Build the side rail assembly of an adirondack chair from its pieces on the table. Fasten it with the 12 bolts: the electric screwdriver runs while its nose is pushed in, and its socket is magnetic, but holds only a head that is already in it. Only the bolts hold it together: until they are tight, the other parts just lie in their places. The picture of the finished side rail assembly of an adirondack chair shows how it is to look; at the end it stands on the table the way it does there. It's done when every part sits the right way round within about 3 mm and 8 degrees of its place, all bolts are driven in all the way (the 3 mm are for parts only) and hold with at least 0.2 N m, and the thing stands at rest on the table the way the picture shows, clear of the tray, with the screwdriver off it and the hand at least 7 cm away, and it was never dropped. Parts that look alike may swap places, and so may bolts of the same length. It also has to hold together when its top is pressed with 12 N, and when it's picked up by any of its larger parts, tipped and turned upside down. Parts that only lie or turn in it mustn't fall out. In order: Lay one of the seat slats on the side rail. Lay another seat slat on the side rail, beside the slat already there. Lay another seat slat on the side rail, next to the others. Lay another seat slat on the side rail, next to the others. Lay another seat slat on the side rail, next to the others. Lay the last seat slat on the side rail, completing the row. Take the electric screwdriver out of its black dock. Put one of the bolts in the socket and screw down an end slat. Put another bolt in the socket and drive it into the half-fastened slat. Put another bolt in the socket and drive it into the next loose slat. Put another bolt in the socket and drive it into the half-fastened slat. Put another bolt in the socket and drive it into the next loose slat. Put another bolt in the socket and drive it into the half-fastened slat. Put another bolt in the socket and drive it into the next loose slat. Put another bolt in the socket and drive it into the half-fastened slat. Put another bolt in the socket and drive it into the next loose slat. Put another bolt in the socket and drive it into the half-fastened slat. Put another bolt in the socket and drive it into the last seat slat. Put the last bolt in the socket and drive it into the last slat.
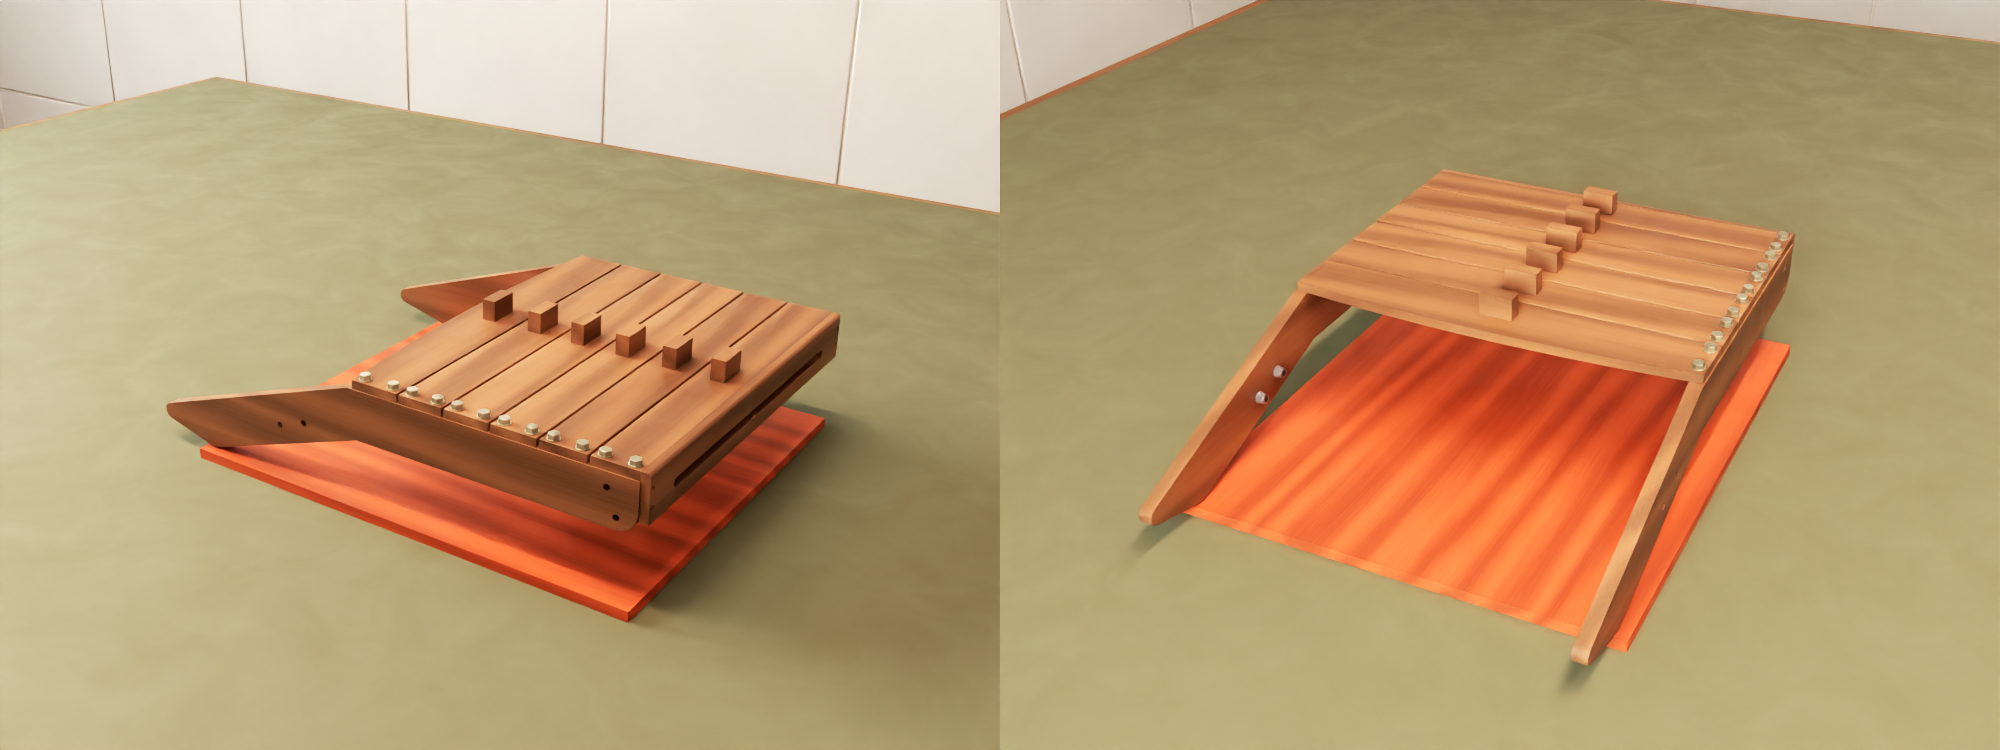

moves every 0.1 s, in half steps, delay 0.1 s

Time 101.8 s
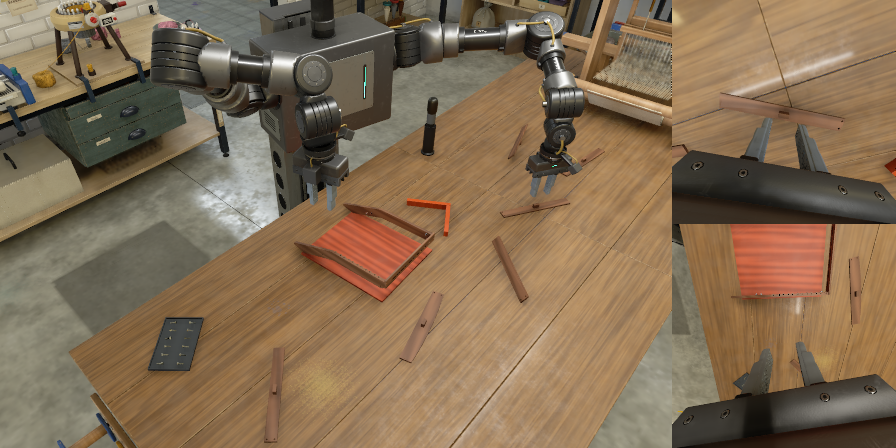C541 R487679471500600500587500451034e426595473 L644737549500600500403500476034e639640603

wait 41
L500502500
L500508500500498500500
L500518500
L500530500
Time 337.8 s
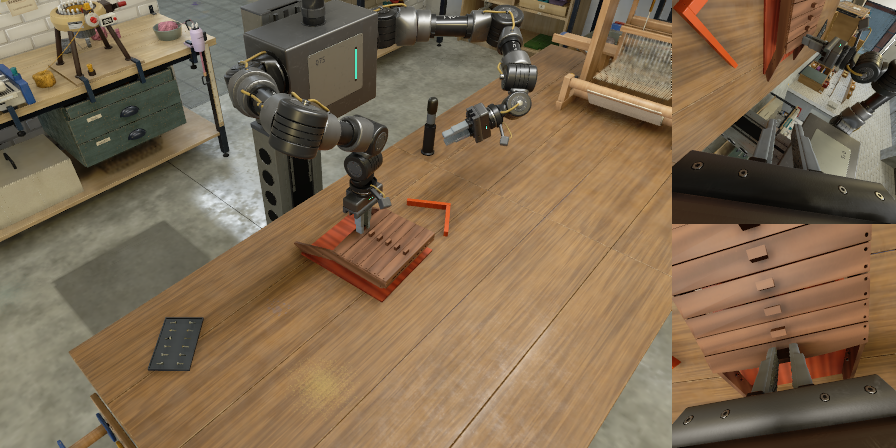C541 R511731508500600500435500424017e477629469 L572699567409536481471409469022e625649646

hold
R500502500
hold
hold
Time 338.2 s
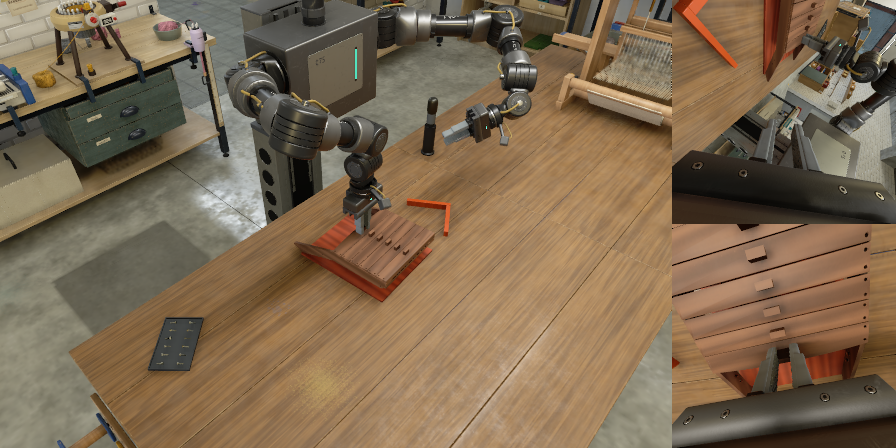C541 R511732508500600500435500424017e477629469 L572699567409536481471409469022e625649646

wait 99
R498500501500500500515
R498500501500500500513
hold
R500500500
L500500500499500498538
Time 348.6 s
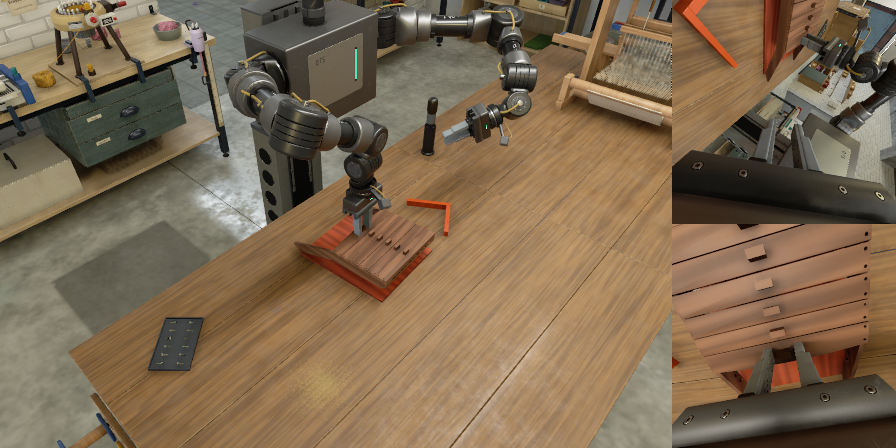C541 R511732508500600500435500424030e477629469 L572699567409536481471409469022e625649646

R500498500 L502500504502500495500
R500494500 L505498506505498488500
R500486500 L510492511510496480500
R500478500 L514490515514494469500
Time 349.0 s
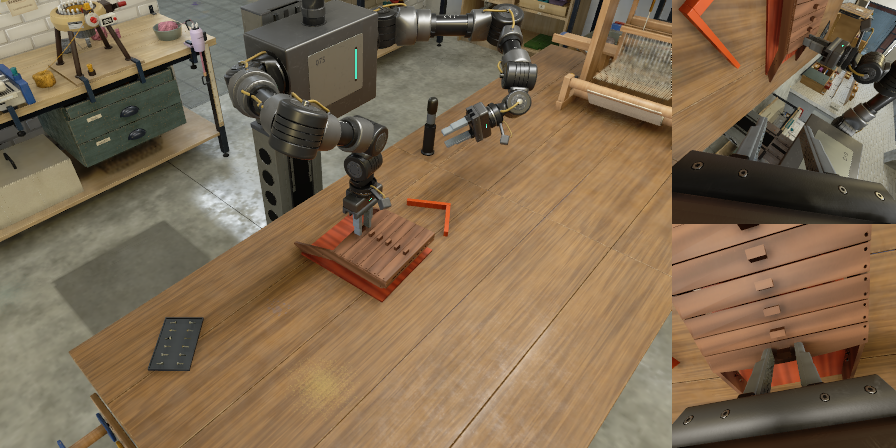C541 R511731508500600500435500424030e476629469 L572699567409538481469410469046e625647646

R498472501 L521486521519494457500
R498468501 L526482525524492448500
R500468500e492468506 L532478529526488443500
R500468500 L534476532527486438500e481404498
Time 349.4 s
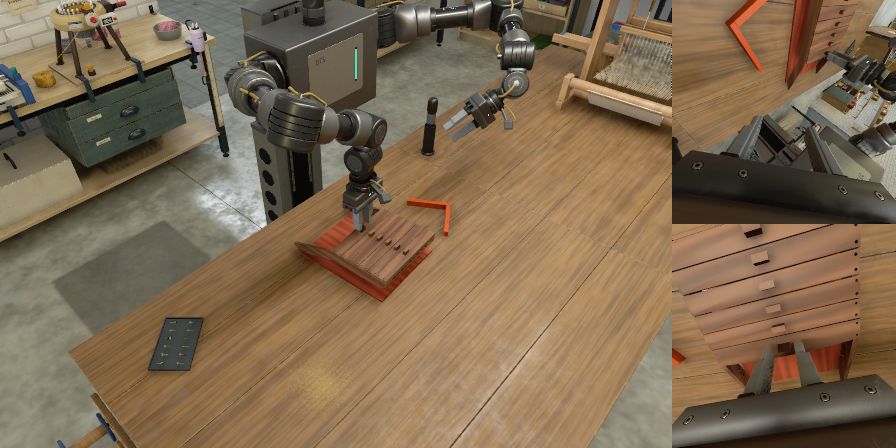C541 R511726508500600500435500424030e475625470 L576697571424562483449426457060e624636648

R500472500 L536476533526484436500
R500478500 L538472533524484435500
R500488500 L537472531521484438500
L536472529520484441500
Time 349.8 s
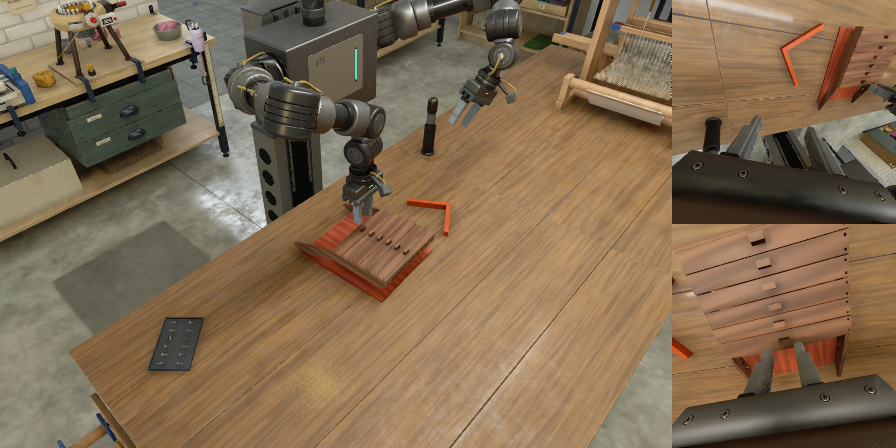C541 R511721508500600500435500424030e474620471 L583692577457590490431460440060e620619647

L530478525517486449500e468428467
R500500500 L524480522513488458500e465432470
L517486516509492469500
L512490512506494479500e476458483
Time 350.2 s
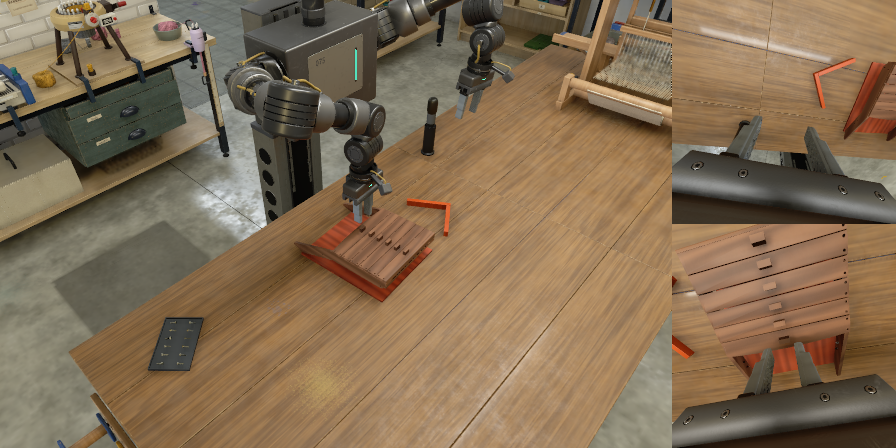C541 R511720508500600500435500424030e474620471 L589688582490599498428491431060e614605642

L507496505504496489500
hold
hold
hold
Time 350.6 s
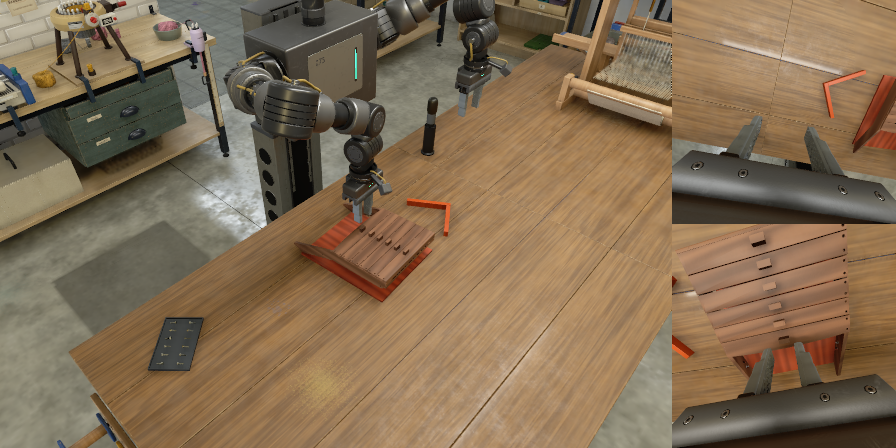C541 R511720508500600500435500424030e474620471 L591686584500600500430500428060e611599640

hold
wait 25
L498498501
L498492501
L498486501
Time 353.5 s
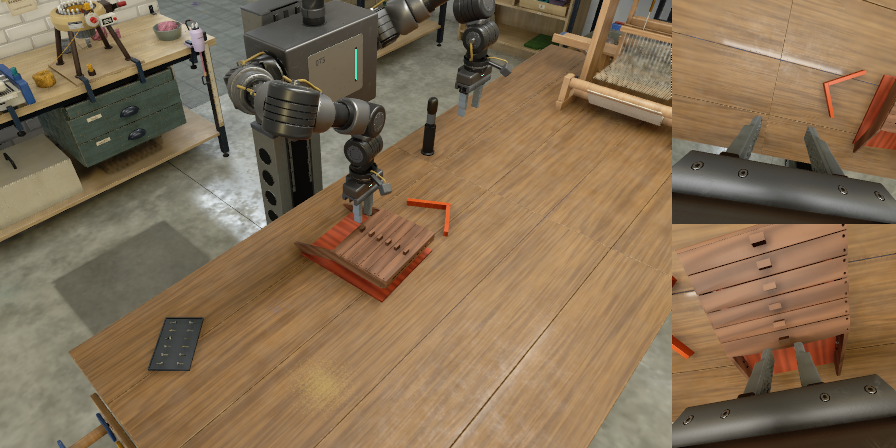C541 R511720508500600500435500424030e474620471 L590686584500600500430500428060e611600640

L500482500
L500482500
L500482500
L500486500
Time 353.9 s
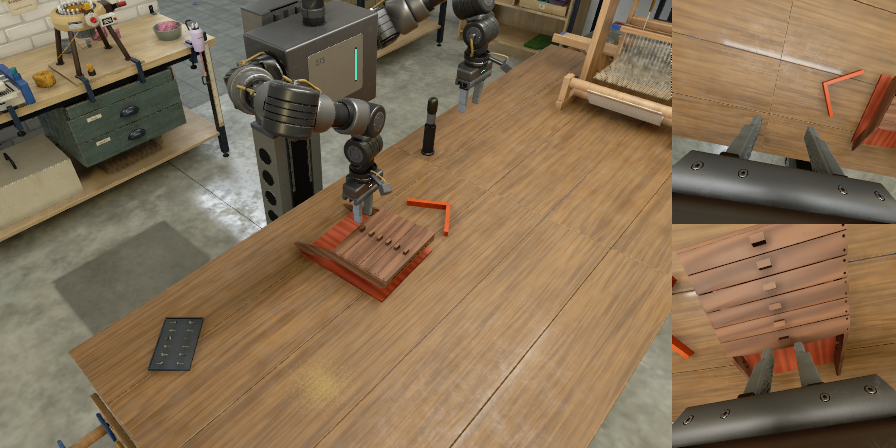C541 R511720508500600500435500424030e474620471 L590683584500600500430500428060e610598640

L500490500
hold
hold
hold
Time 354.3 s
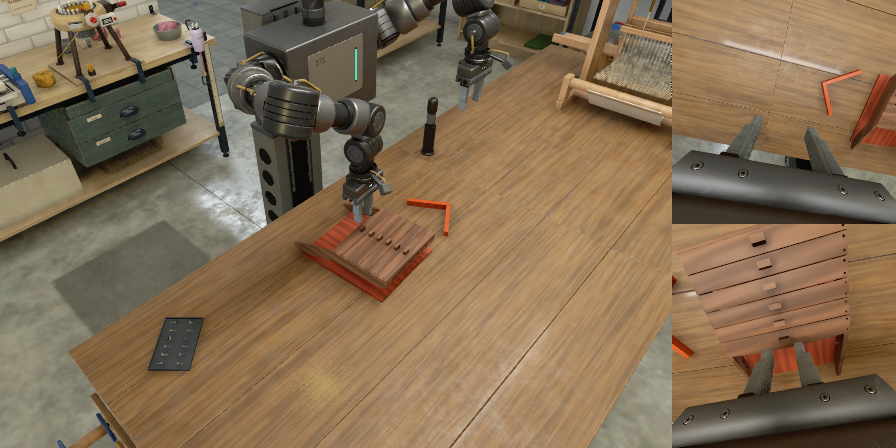C541 R511720508500600500435500424030e474620471 L590681584500600500430500428060e610597641

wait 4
B499500501
R505500502500498500500 L501500506 B493500510
R520500508500494500500 L504500522500496500500 B482500527
R536498520500490500500 L508498549499490498500 B470499546
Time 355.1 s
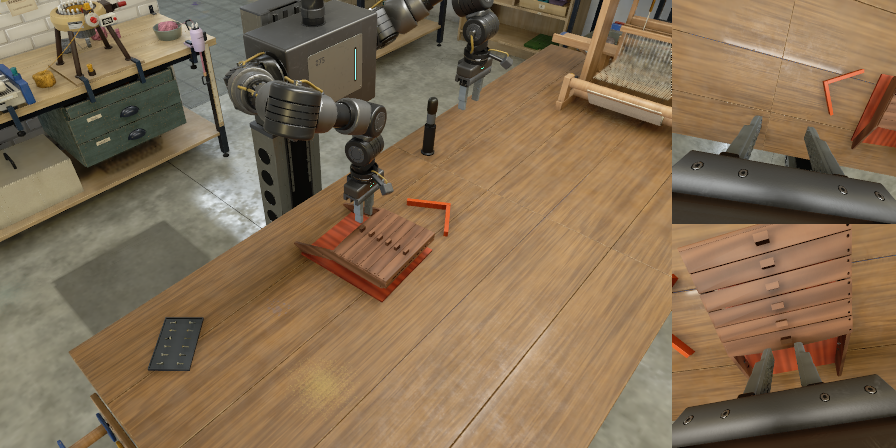C541 R512721509500600500437500422030e474620471 L590682587500600501432500427060e609597643

R549494535500486500500 L509498573497484499500 B462498559
R550494538498486501500 L507498575497484499500 B458497565
R535496528497490499500 L502498552 B459498561
R510500505499496498500 L498498513e494496514 B466498548
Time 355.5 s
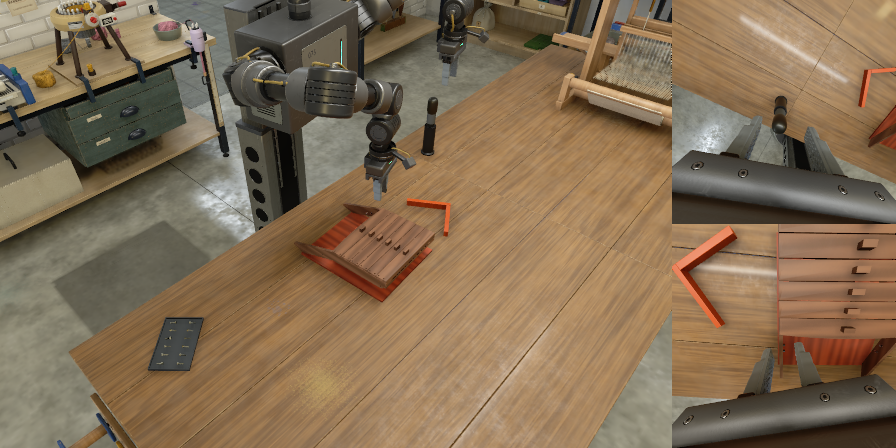C541 R525720535499600500459500409030e493620488 L581681630500600499453499412060e591599684

R484504479502504500500 L498498469502504500500 B477499532
R465504463502510500500 L501500438502510500500
R458506453502514500500 L508502425502514502500
R461504459502514500500e457496466 L509504433502514502500
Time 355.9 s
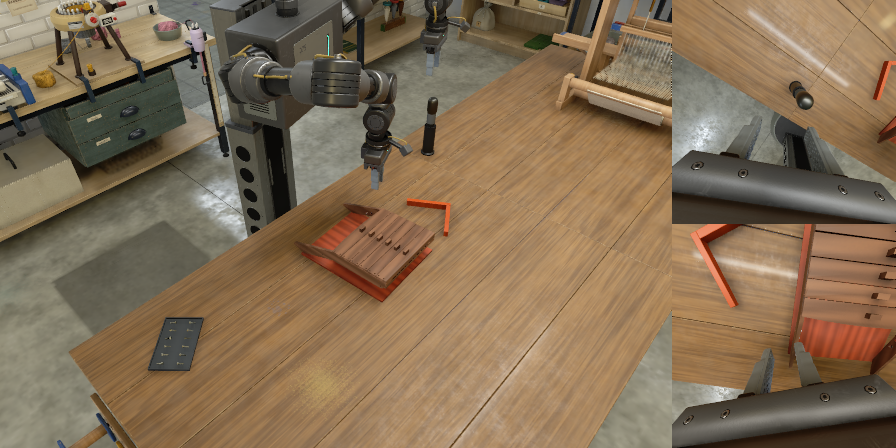C541 R521720541501600500463500407030e497620496 L573681639501600499457500410060e576598701

R473502477500510502500 L504502458500510502500
R485496495 L497498486
R493496504
hold
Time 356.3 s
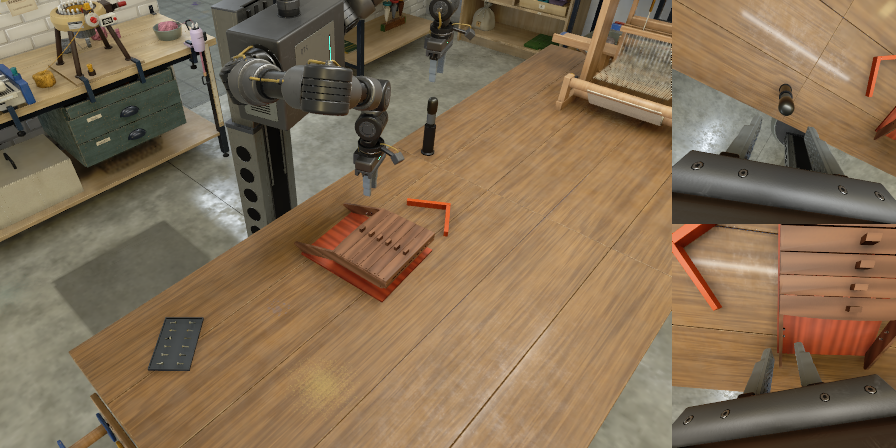C541 R517720537500600500457500410030e491620491 L574681631500600500451500413060e578597691

hold
R499502496 L501500496
L500498498
hold
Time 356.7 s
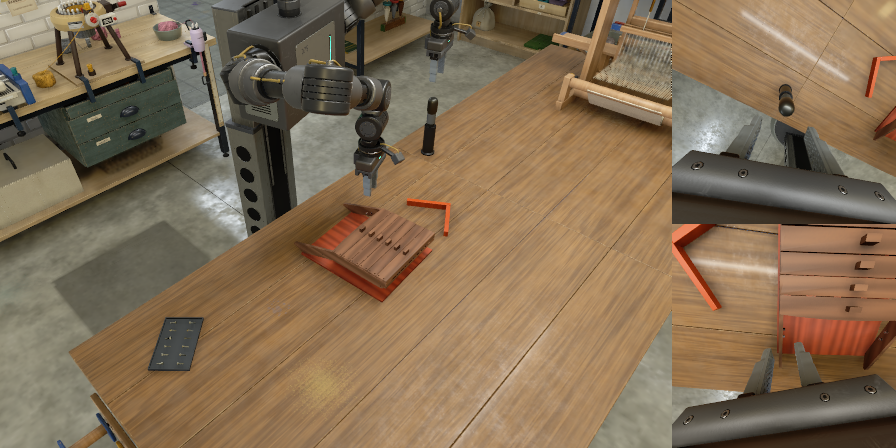C541 R517721536500600500458500409030e491620491 L574681630500600500451500413060e578597691

hold
hold
hold
hold
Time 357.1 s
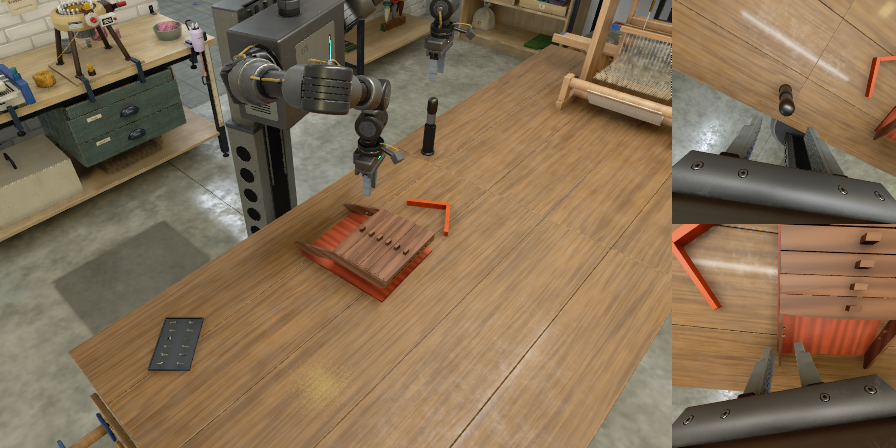C541 R517721536500600500458500409030e491620491 L574681631500600500451500413060e578597691

hold
hold
hold
hold
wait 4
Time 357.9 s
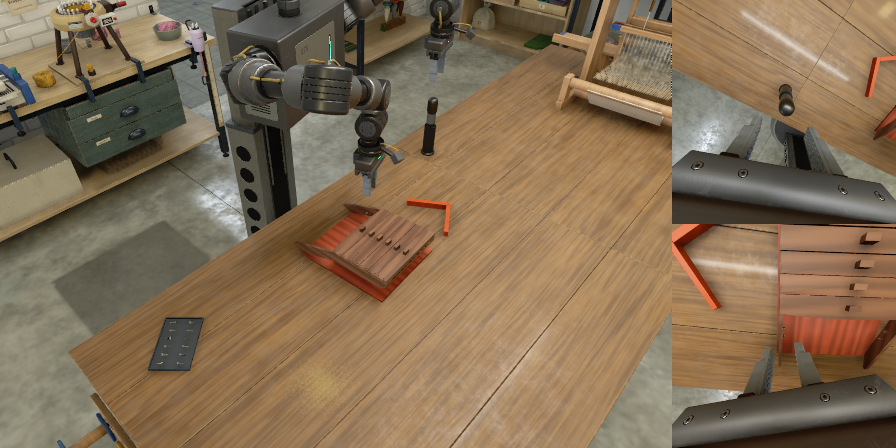C541 R517720536500600500458500409030e491620491 L574681631500600500451500413060e578597691

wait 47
L498502500
L498510500
L498518498
L499530496
L499536496
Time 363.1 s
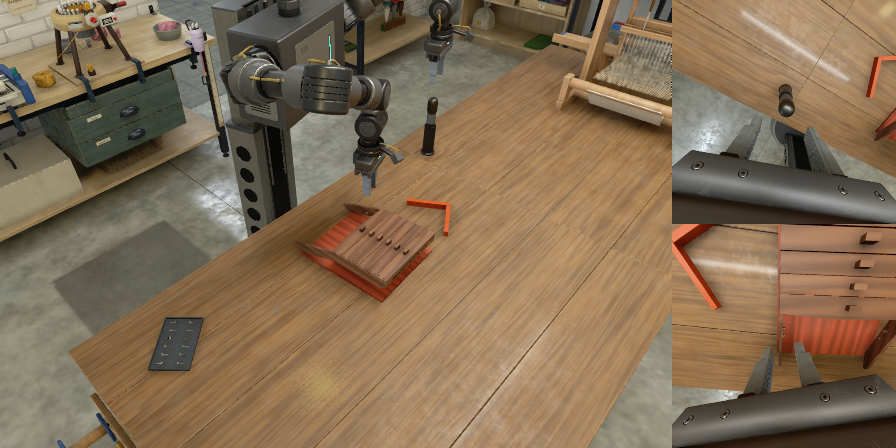C541 R517720536500600500458500409030e491620491 L574683631500600500452500413060e579598691

L497540496
L497536496
L495530497
L498518498
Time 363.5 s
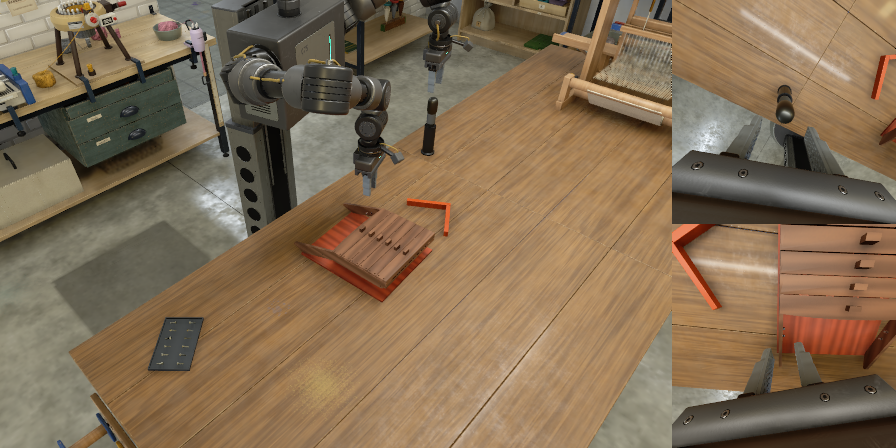C541 R517720536500600500458500409030e491620491 L574691630500600500451500413060e581602688

L498508498
hold
L500500500
hold
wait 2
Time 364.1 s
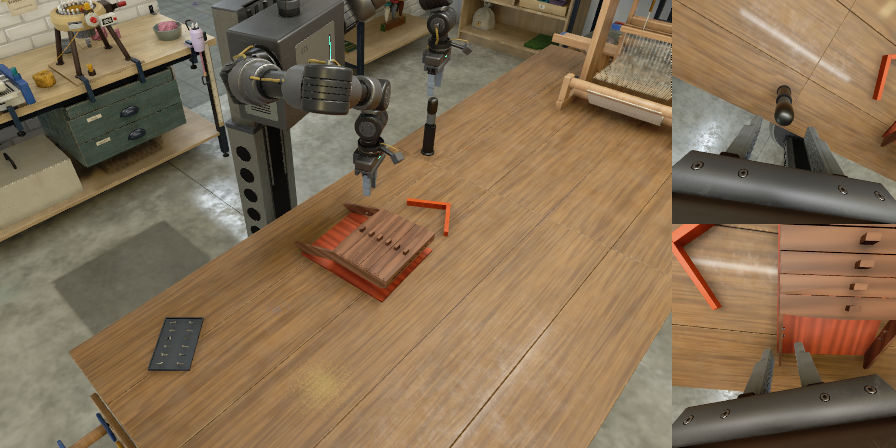C541 R517720536500600500458500409030e491620491 L573692630500600500451500413060e582604687

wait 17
L500502500
L500508500
L500518500
L500532500
L500548500
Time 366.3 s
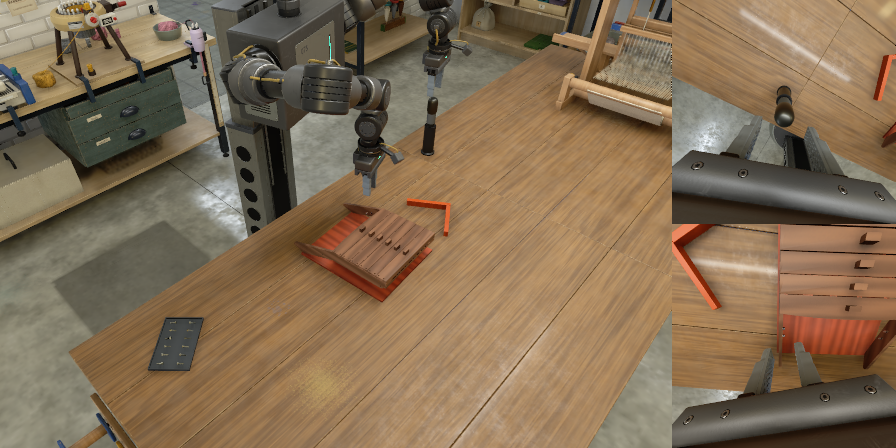C541 R517720536500600500458500409030e491620491 L573693630500600500451500413060e583605687

L500564500e519536482
L500572500
L500574500
L500568500
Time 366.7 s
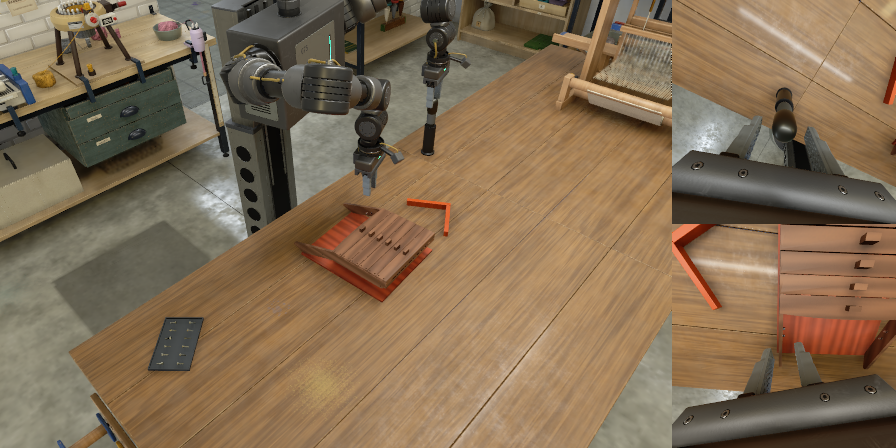C541 R517720536500600500458500409030e491620491 L573705629499600500451500413060e586611684

L500556500
L500542500
L498528500
L498514500
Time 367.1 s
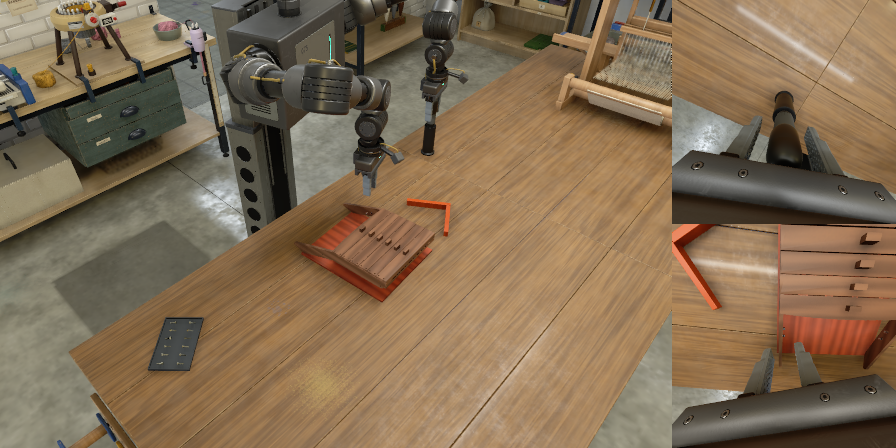C541 R517721536500600500458500409030e491620491 L573715629499600500451500413060e590620681

hold
hold
L500500500
hold
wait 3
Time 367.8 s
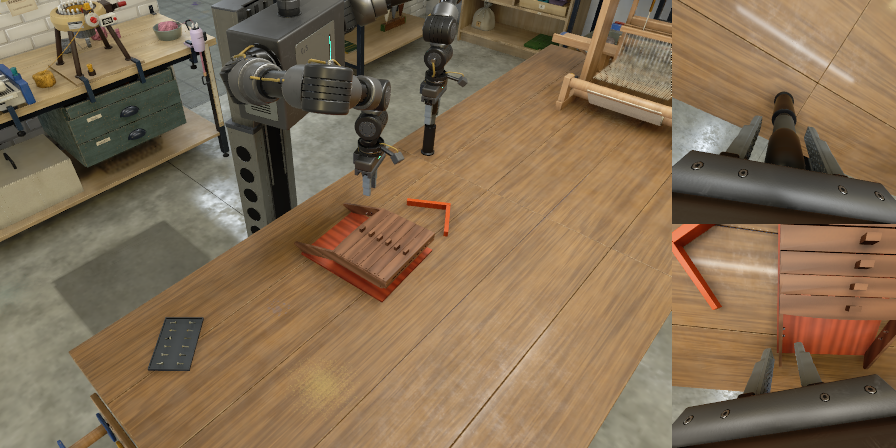C541 R517720536500600500458500409030e491620491 L573718629500600500451500413060e590621681

hold
L500500500500500500460
L500500500500500500460
L500500500500500500460
L500498500500500500460
L500500500500500500490
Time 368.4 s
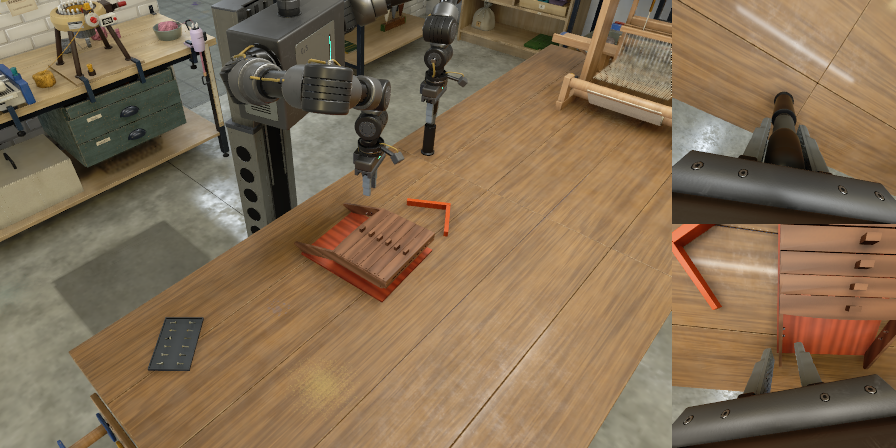C541 R517720536500600500458500409030e491620491 L573718629500600500451500413035e590621681

L500500500500500500490
L500500500500500500490
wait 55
L500496500
L500490500
L500478500
L500464500e489468506
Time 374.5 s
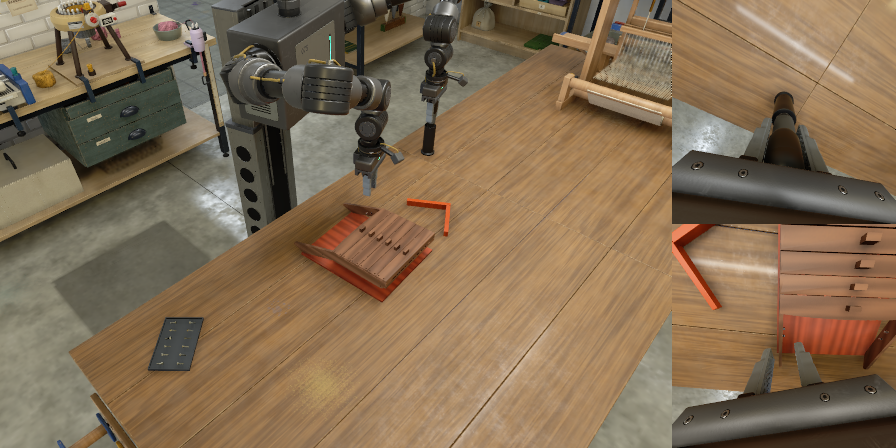C541 R517721536500600500458500409030e491620491 L573718629499600500451500413035e590621681

L498444498
L498426498
L498412498
L500404500
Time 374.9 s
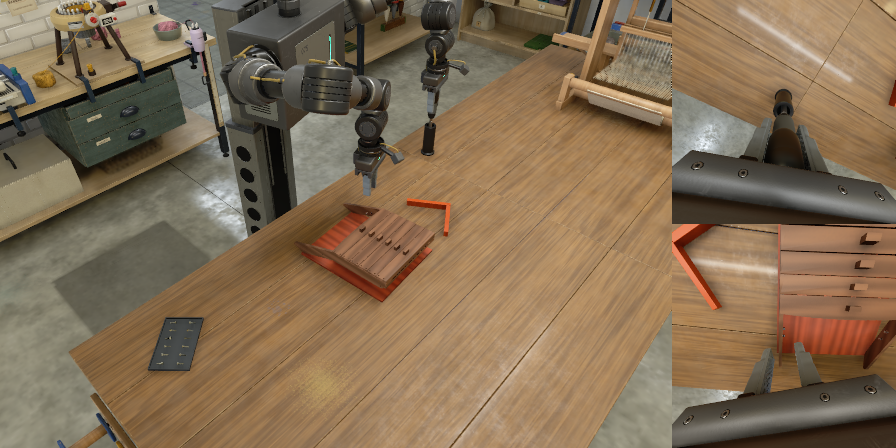C541 R517720536500600500458500409030e491620491 L573706629500600500451500413035e587614683

L500406500
L500414500e469444518
L500432500
L500450500
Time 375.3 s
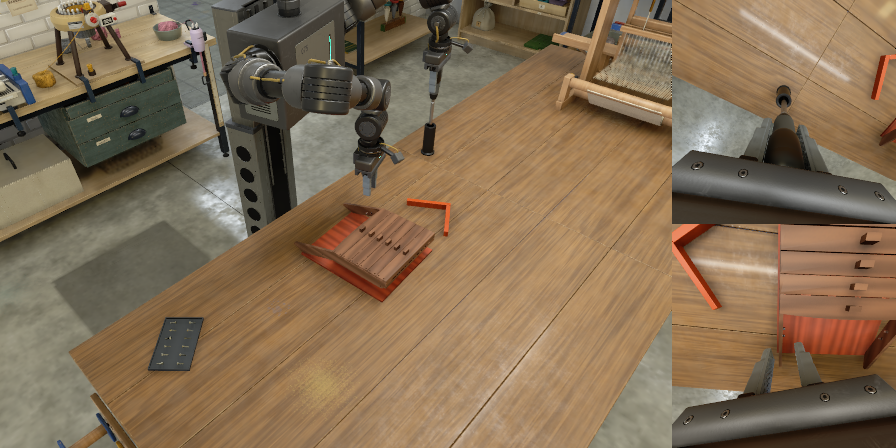C541 R517720537500600500458500409030e491620491 L573689629500600500451500413035e582603688

L498472500
L500486500
hold
L500498500
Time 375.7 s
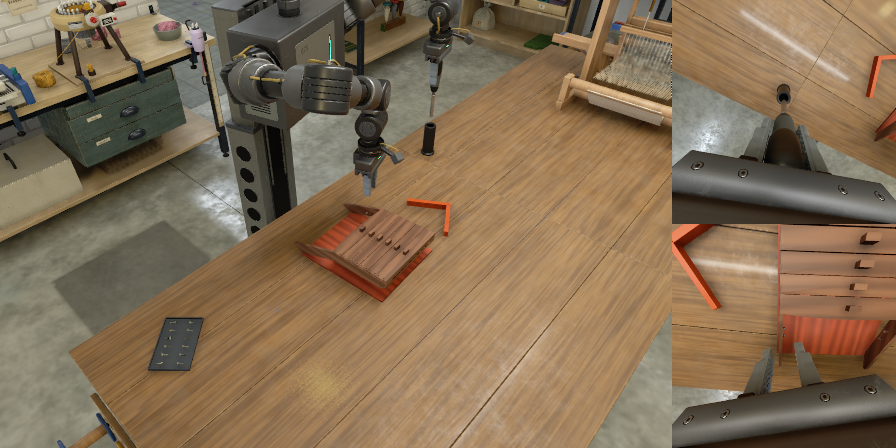C541 R517720536500600500458500409030e491620491 L573685629499600500451500413035e579599689

hold
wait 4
B501500498
R495500497500502500500 L499498494 B502500492
R488500492500504500500 L499498484500504500500 B505500483
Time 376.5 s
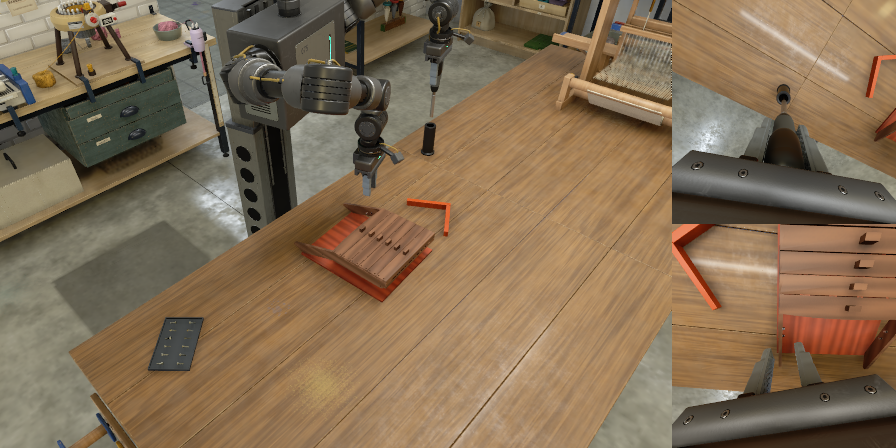C541 R517720536500600500457500410030e491620491 L573685629499600500451500413035e580599689

R478500484500506500500 L500498469500508500500 B509500472
R471500478500508500500 L499498457500510500500 B513500461
R468502477500510500500 L497498453502510500500 B515499453
R467502480500510500500 L494498458502508499500 B518499446
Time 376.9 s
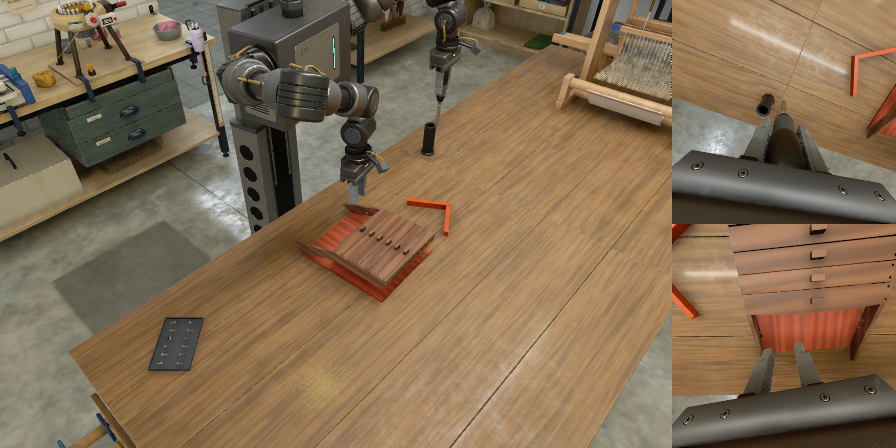C541 R506720526500600500445500417030e479620484 L576685609499600500439499421035e587599672

R467500488500508500500 L493498466500508500500 B520499439
R469500490500508500500 L492498469497508499500 B522499433
R473500492500508500500 L492498471497508499500 B523499427
R474500493500508500500 L489498474500508500500 B525498421
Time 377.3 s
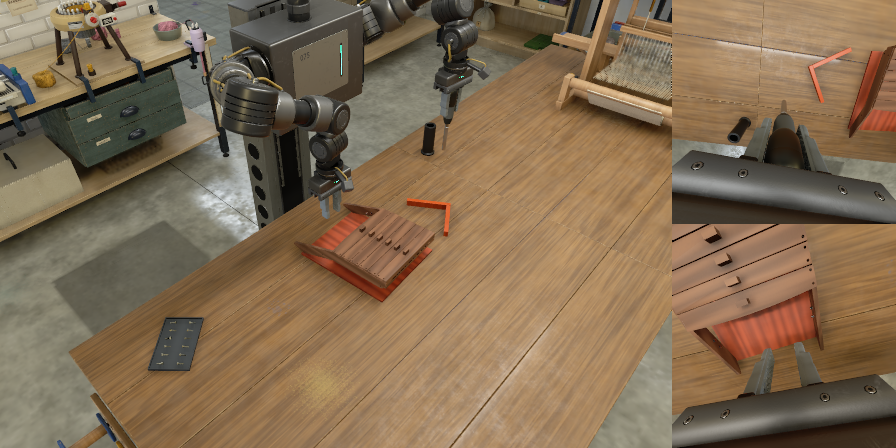C541 R487720511500600500426500433030e453620475 L575685575500600500421500438035e598598635

R476500495 L487498477 B525498419
R482502498500504500500 L489498483500504500500e487492484 B525498421
R491498502500502500500 B525498420
R500498503 B524498424
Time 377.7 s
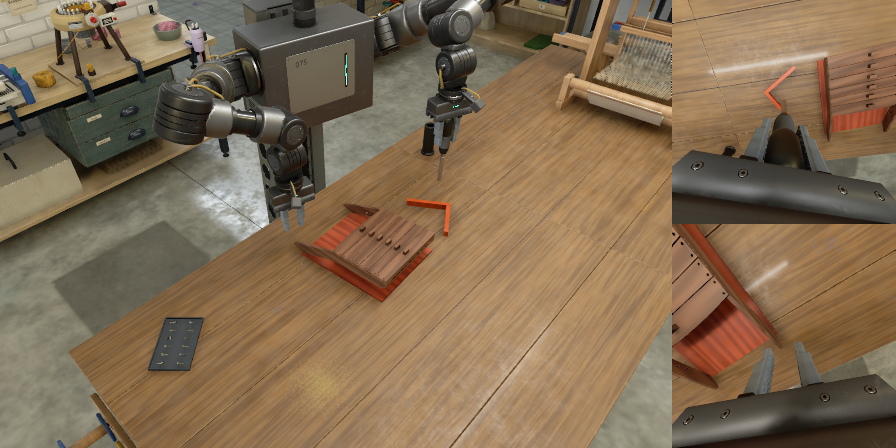C541 R463721499500600500410500456030e421621473 L565685537499600500408500462035e601598590

R506498503500498500500 L503498509500498500500 B523498426
R508500500 L505498510 B521498431
R514500496500496500500 L509498511500496500500 B518499439
R518498496500494500500 L515496517500494500500 B516499446
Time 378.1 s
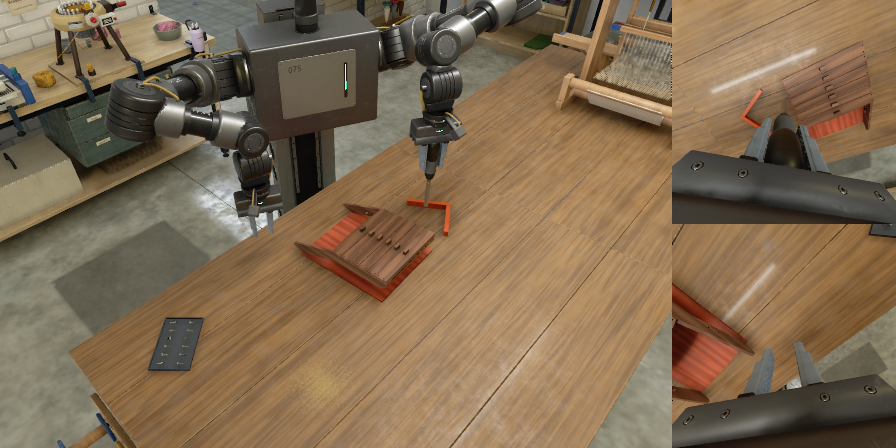C541 R446721495500600500404500473030e396621477 L553685513499600501402500479035e597597553

R525498496500492500500 L521496522500492500500 B514499453
R528498494500492500500 L525498523500492500500 B511499462
R531500491500492500500 L529498522500492500500 B508499473
R535500490500490500500e539492492 L532498525500490500500 B505499484
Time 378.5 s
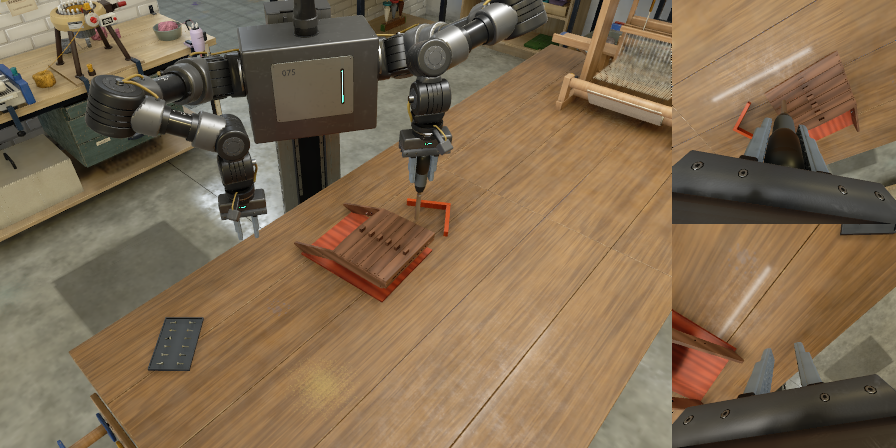C541 R437721491500600501402500482030e385621482 L545685499500600501401500489035e595598533

R538498489500490500500 L534498530500490500500
R537498490500490500500 L534498530500490500500
R528498495500494500500 L526496523
R515500497 L514498512500496500500
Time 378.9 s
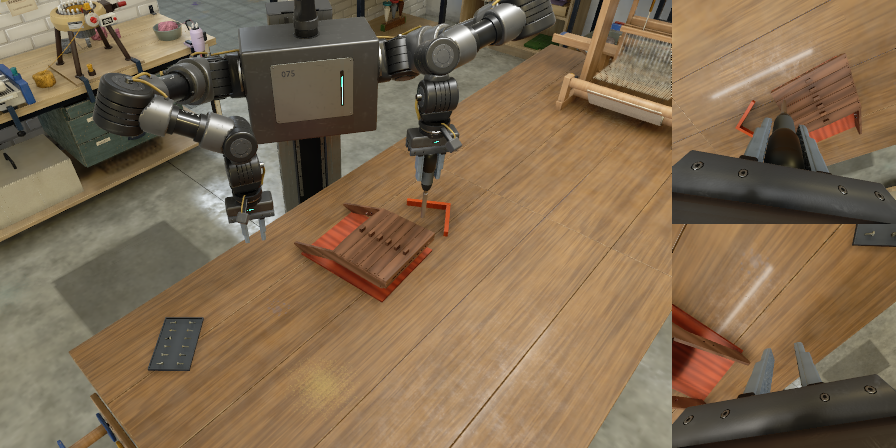C541 R442720489500600501403500477030e390620481 L550685502499600500401499484035e600599534

R504500497498498499500 L503498504
R501500498
L501498503
R504498500
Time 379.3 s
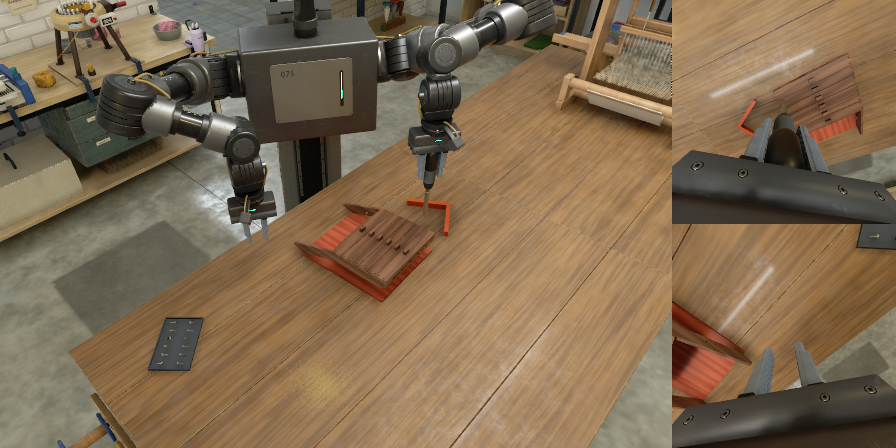C541 R443721489500600500403500476030e391620480 L551685503500600501401500483035e601599536

L504498502
hold
hold
B500500500
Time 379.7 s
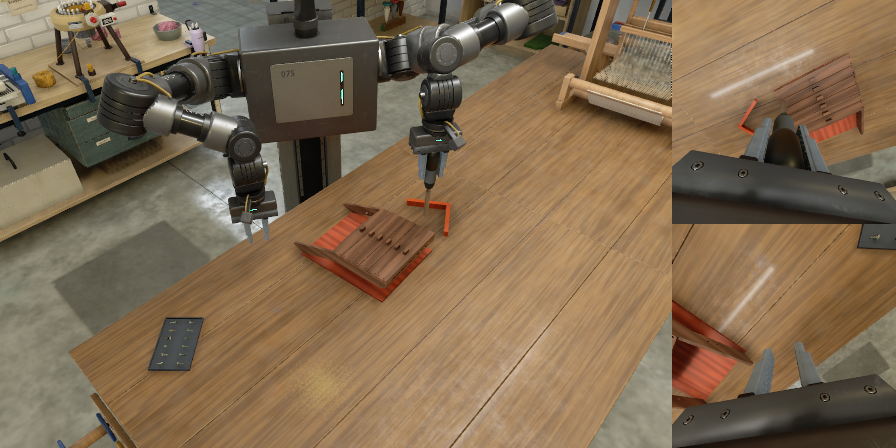C541 R444720489500600500403500476030e392620480 L551685503499600501401500483035e602599536

hold
hold
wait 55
R498500499500502500480
R491500491500508500500
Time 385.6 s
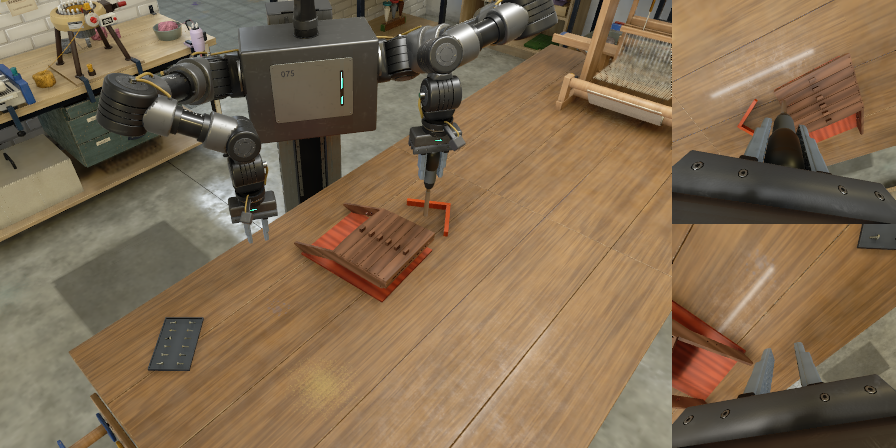C541 R444720489500600500403500476030e392620480 L551685503499600501401500483035e602599536

R484500480500520500500
R473498465500532500500
R462498453500544500500
R448498436500560500500
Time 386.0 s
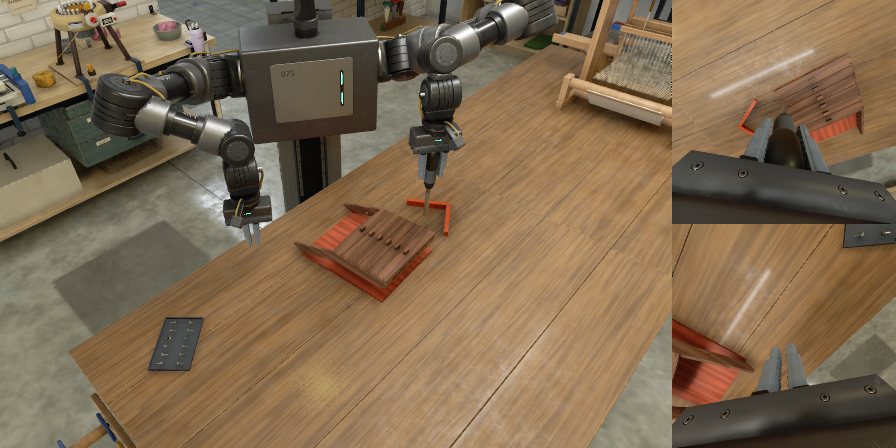C541 R441720485500600500401500487009e388620481 L551685503499600501401499483035e602599536

R438498424500570500500
R433498417500578500500e447506519
R431496413500582500500
R431496413497582501500
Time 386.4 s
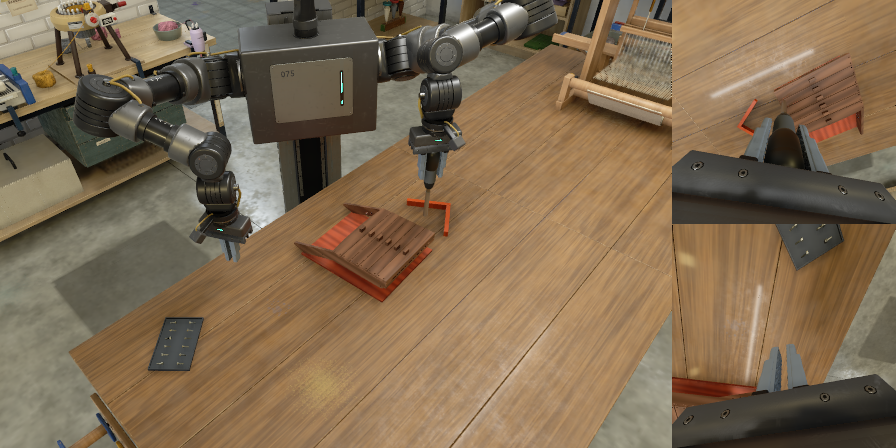C541 R429720469500600501407500537009e378622484 L551685503499600501401500483035e602599536

R430496411497584501500
R432498411499582502500
R431498413500582500500
R432500414500580500500e496512498
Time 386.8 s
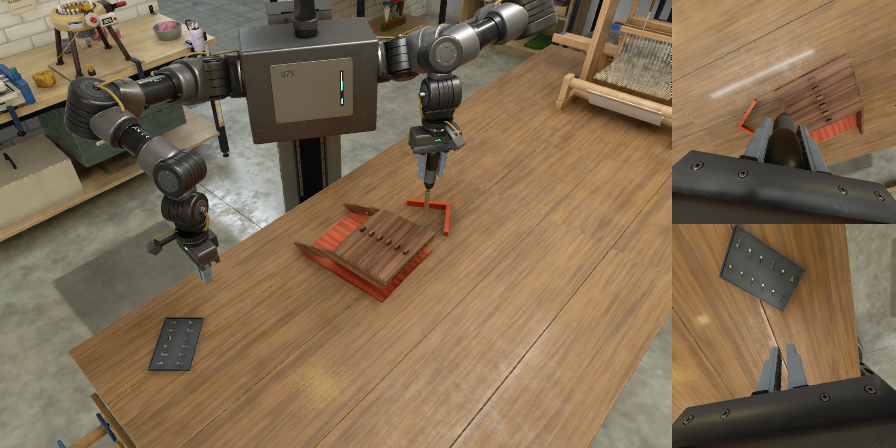C541 R415719452500600500440500580009e371625487 L551685503499600500401500483035e602599536

R434504420499576502500
R444514427499566502500
R452526441499556502500
R465536454497542501500
